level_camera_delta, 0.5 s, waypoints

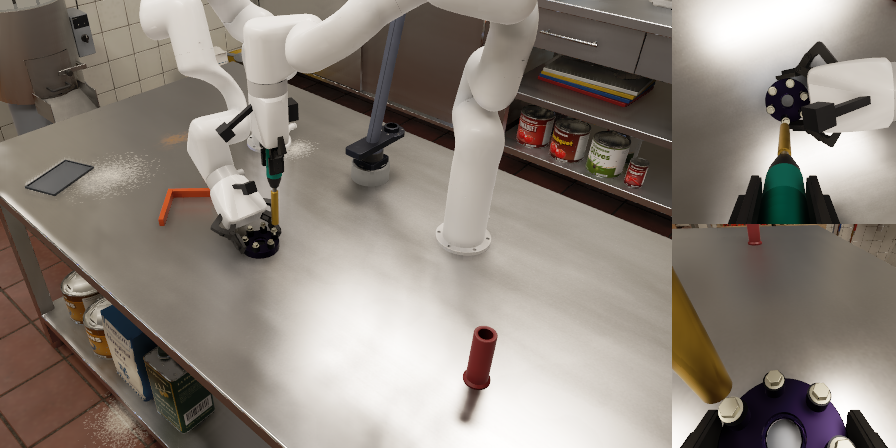R -171 839 1099, 53 51 -68, -79 0 -62, 84. L -129 639 1105, 0 100 0, -45 0 89, 32. Camera 861, 0 59 81, 100 0 0

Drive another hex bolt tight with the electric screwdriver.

R499499501501501500496 L497506500500500500468
